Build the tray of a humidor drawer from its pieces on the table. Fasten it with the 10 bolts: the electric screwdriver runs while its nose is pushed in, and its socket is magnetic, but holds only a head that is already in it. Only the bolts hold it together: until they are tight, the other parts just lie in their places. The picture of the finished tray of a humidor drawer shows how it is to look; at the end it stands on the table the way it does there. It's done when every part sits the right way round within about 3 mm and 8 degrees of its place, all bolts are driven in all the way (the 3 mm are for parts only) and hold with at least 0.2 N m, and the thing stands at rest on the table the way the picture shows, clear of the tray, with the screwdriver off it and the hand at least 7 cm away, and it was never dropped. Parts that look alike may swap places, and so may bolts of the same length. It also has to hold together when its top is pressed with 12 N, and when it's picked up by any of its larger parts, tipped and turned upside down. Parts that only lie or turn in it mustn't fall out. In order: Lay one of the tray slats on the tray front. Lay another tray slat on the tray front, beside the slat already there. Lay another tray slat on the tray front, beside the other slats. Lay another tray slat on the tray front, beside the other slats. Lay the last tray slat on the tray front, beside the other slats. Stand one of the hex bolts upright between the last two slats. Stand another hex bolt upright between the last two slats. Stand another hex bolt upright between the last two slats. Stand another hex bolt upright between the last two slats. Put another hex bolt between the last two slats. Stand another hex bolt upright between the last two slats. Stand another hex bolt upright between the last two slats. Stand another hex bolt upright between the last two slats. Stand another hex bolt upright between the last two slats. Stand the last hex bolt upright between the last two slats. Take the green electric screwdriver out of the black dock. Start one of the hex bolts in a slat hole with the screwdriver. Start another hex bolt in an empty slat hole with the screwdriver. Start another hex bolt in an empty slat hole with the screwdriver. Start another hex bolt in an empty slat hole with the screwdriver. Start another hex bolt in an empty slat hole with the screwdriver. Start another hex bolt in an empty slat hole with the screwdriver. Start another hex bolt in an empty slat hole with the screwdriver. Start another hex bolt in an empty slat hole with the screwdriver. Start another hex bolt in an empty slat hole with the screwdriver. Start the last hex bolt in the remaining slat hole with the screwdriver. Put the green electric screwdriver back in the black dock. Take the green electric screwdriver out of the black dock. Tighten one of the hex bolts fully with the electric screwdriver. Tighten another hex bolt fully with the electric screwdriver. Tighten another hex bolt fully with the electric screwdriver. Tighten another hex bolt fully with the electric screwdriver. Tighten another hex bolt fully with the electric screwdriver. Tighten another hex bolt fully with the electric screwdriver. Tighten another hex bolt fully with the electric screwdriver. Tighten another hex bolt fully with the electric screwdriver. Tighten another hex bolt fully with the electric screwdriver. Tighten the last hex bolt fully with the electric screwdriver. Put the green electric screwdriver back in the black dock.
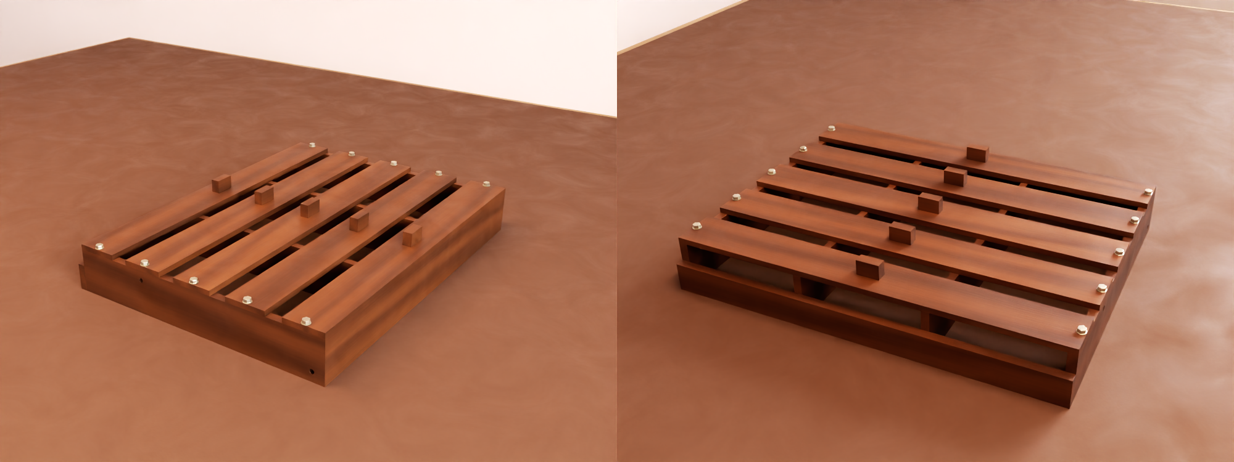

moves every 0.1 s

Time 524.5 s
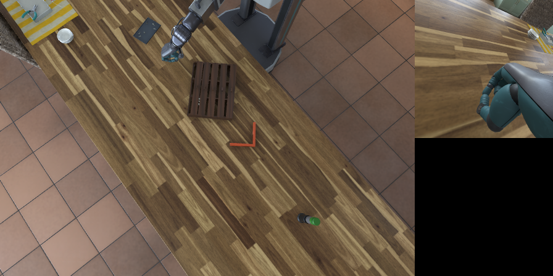C578 R448840429517598491402517503000t517543602i520554603m507533577r492530569l483531562e481781458

R526496456501501500500
R525497455501501499500
R525497456501501499500t501501500
R526497456
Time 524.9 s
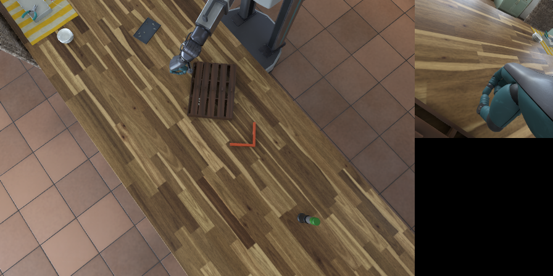C578 R459838410517598493402517505000t518543603i520554603m507533577r492530569l483531562e490780440

R526498456501501499500
R526498456501501499500
R525499455501501499500
R524500456
